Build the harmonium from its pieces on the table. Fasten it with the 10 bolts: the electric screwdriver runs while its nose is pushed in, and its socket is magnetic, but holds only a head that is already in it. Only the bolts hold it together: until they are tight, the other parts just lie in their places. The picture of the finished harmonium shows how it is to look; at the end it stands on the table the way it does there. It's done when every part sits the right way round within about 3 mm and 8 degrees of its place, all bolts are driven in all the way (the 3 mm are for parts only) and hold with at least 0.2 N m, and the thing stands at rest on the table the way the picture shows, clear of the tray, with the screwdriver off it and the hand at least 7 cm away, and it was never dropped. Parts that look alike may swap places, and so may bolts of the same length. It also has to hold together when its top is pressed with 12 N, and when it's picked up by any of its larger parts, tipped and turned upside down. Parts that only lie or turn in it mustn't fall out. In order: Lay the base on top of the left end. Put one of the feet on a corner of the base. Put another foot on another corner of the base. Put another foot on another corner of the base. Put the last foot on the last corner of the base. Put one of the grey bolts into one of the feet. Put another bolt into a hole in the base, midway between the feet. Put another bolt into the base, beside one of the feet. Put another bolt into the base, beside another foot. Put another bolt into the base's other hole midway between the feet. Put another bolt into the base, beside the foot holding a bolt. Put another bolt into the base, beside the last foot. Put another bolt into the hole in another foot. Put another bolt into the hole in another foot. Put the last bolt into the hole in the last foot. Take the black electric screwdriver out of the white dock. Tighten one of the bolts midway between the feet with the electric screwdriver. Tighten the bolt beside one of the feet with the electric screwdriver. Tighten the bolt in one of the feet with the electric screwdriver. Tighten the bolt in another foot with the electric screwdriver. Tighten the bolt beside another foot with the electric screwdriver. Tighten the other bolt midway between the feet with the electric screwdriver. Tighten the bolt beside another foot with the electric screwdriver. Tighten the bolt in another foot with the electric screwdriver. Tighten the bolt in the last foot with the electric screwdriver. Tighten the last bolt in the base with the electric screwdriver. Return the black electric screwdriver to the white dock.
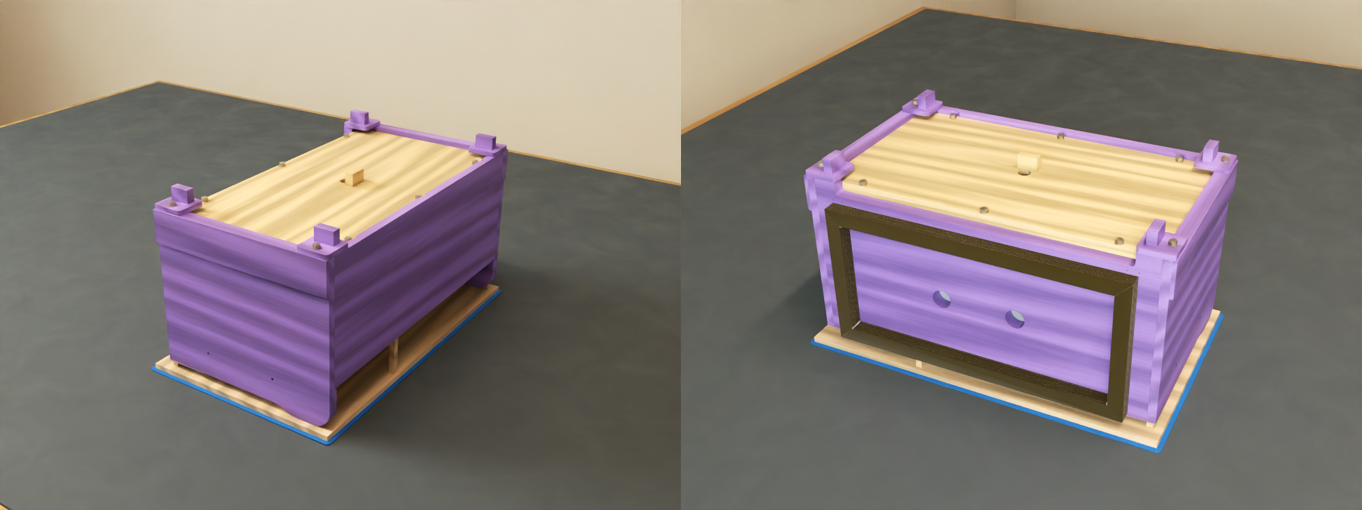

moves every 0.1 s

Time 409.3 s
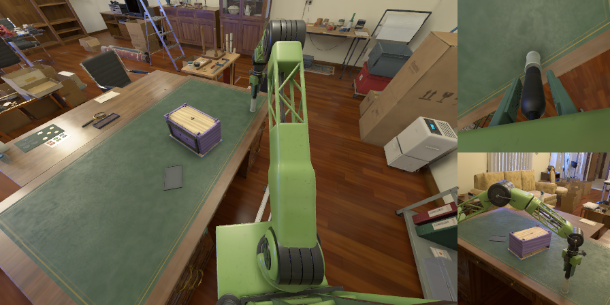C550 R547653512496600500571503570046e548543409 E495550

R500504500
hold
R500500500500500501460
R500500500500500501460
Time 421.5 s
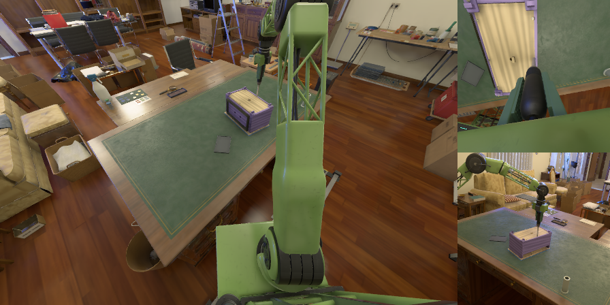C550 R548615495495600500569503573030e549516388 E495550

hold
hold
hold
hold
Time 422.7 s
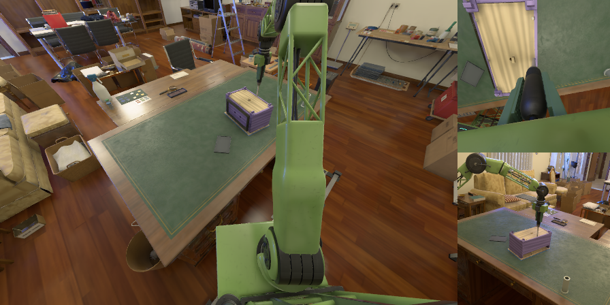C550 R548616495495600500569503573030e549516388 E495550

hold
hold
R500504500
hold
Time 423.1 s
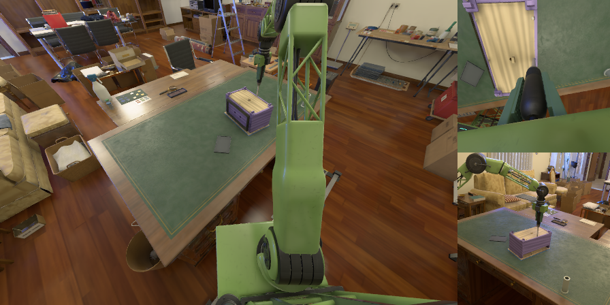C550 R548616495495600500569503573030e549516388 E495550

hold
R500504500
hold
R500505500
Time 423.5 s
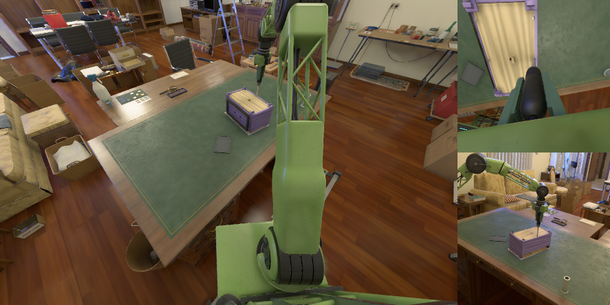C550 R548616495495600500569503573030e549516388 E495550

hold
hold
hold
hold
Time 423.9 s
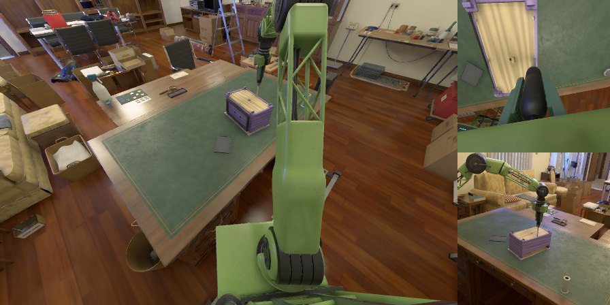C550 R548616495495600500569503573030e549516388 E495550

hold
hold
hold
R500505500
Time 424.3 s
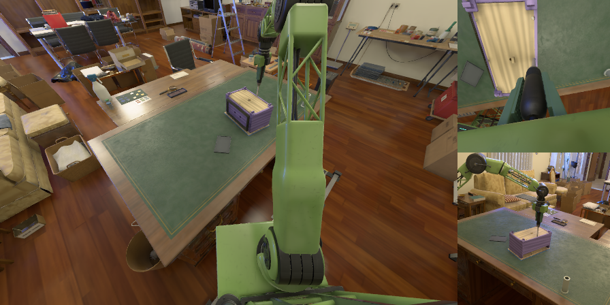C550 R548616495495600500569503573030e549516388 E495550

hold
hold
hold
hold
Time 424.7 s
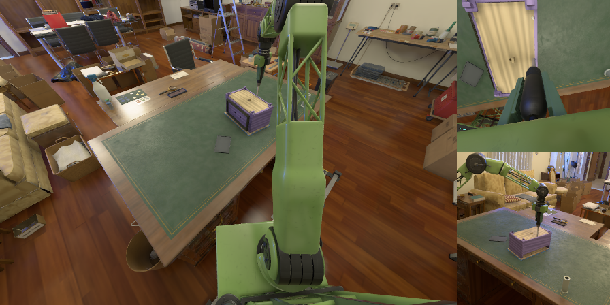C550 R548616495495600500569503573030e549516388 E495550

hold
R500505499
hold
R500505500
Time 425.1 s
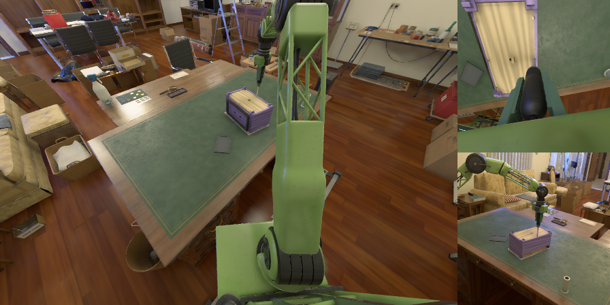C550 R548617494495600501569503573030e549516388 E495550

hold
hold
hold
hold
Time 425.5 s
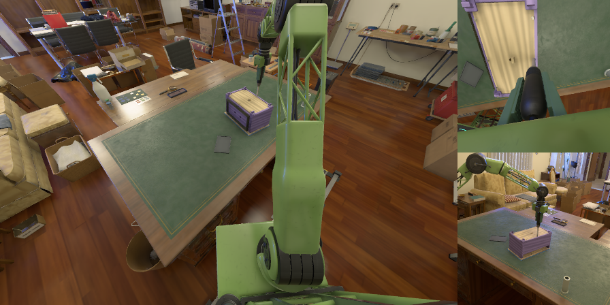C550 R548617495495600500569503573030e549516388 E495550

R500505500
hold
hold
hold
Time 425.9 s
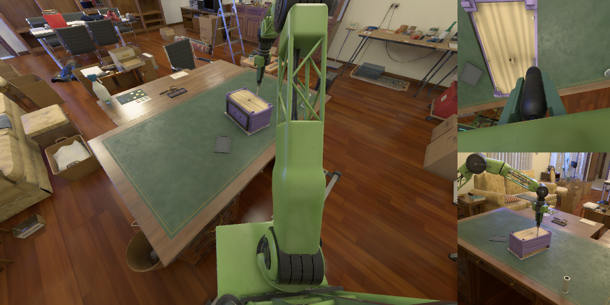C550 R548617495495600500569503573030e549516388 E495550

hold
hold
hold
hold
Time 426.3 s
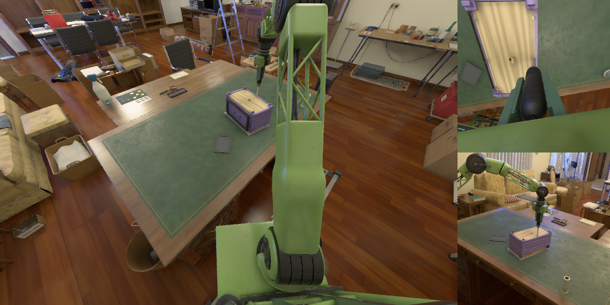C550 R548617495495600500568503573030e549516388 E495550

hold
hold
hold
hold
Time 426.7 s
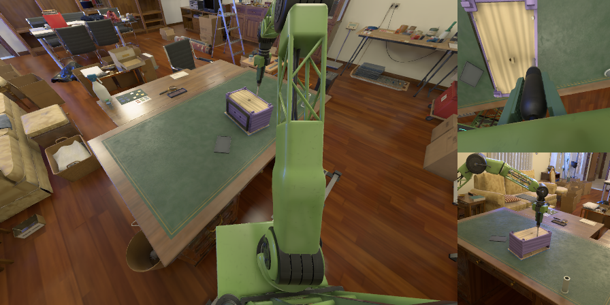C550 R548617495495600500569503573030e549516388 E495550

hold
hold
hold
hold
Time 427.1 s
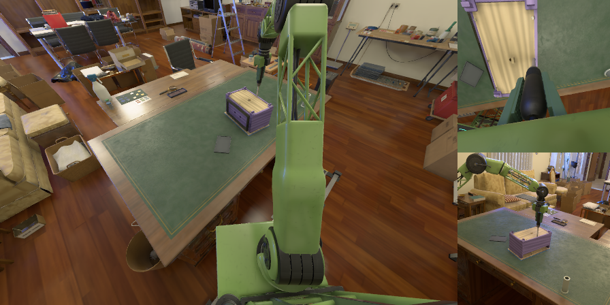C550 R548617495495600500569503573030e549516388 E495550

hold
hold
hold
hold
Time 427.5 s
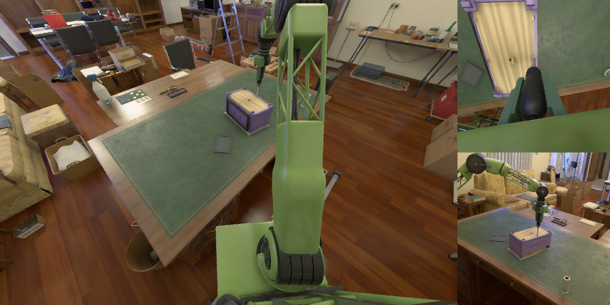C550 R548617495495600500569503573030e549516388 E495550

hold
R500500500
R500495500
R499489501
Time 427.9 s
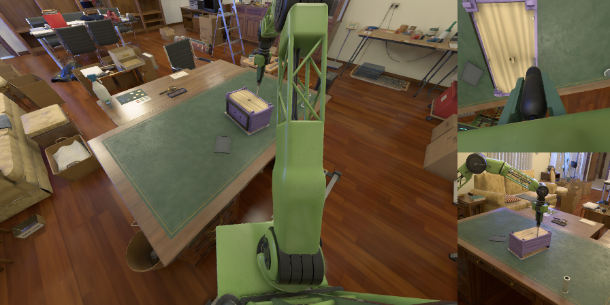C550 R548616494495600500569503573030e549516388 E495550

R498483503
R490481514
R482485527
R475493537
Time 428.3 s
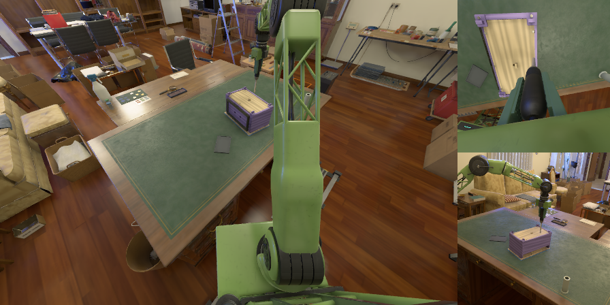C550 R543609502495600500569503573030e547520391 E495550

R474497540
R477504535
R482510526
R490510515
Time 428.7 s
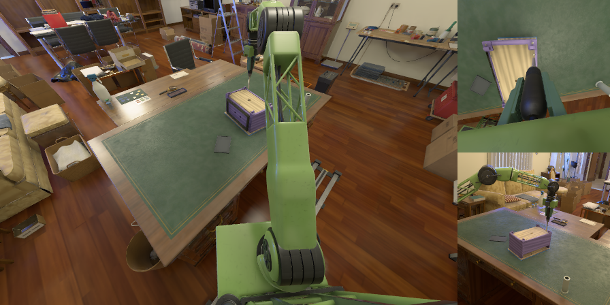C550 R534611516496600500569503573030e542535403 E495550

R496510507
R499508502
R500505500
R500504500
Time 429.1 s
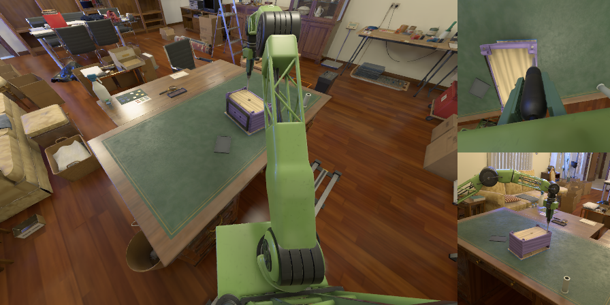C550 R533614517495600500569503573030e541537405 E495550

R500502500
R500503500
R500505500
R500505500
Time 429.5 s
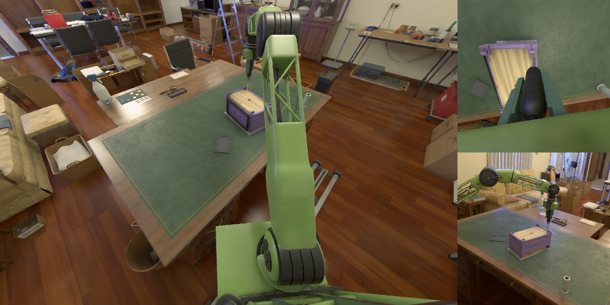C550 R533615517495600500569503573030e541538405 E495550

hold
R500504500
hold
R500502500
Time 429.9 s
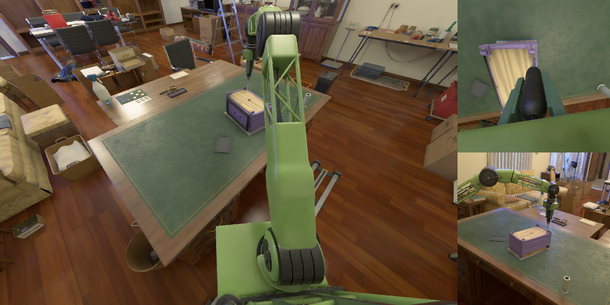C550 R533615517495600500569503573030e541537405 E495550

hold
R500501500
R500500500
hold
